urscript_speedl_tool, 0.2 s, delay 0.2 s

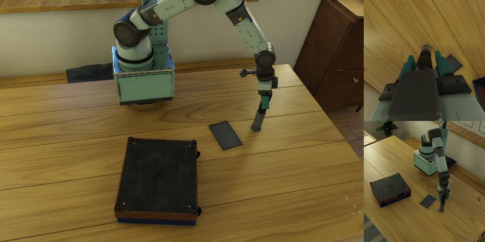R 390 803 879, 27 96 -7, -29 1 -96, 54. Camera 973, 3 73 68, 100 -5 0

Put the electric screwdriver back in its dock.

speedl(in_tool([0.044, 0.001, -0.142, 0.00, 0.00, 0.00]), a=5)
rq_move(108)
